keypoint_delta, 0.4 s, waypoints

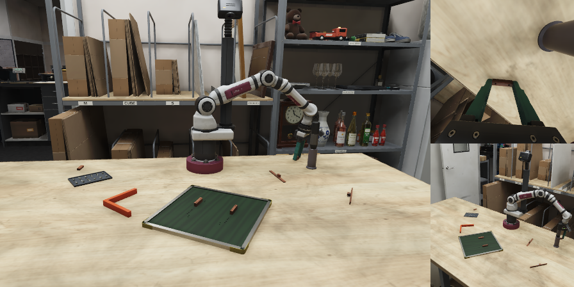R 425 435 1416, -14 98 10, -59 0 -81, 46. Camera 1212, 0 25 97, 100 -2 0

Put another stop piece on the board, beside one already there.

R499465496498500495505500504
